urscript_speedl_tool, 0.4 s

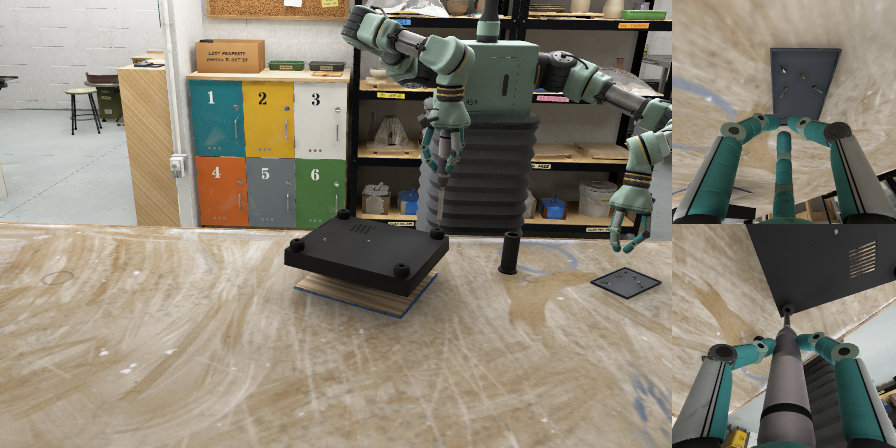R 260 356 1248, 3 100 0, -21 1 98, 23, tips 0 -18 145, 21 11 146, -14 8 145. L 706 557 1246, -15 96 -22, 90 4 -44, 12, tips 0 14 147, 12 -7 147, -12 -7 146. Base. Camera 641, 0 38 93, 100 -1 0

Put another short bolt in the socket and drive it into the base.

speedl(in_tool([-0.001, 0.000, 0.000, 0.00, 0.00, 0.00]), a=5) # right
rq_move(215) # right
set_thumb([0.000, 0.000, 0.000]) # right
set_index([0.000, 0.000, 0.000]) # right
set_middle([0.000, 0.000, 0.000]) # right
speedl(in_tool([0.001, 0.086, 0.034, -0.05, -0.03, -0.85]), a=5) # left
rq_move(234) # left
set_thumb([0.000, 0.000, 0.000]) # left
set_index([0.000, 0.000, 0.000]) # left
set_middle([0.000, 0.000, 0.000]) # left
set_base([0.000, 0.000, 0.000])
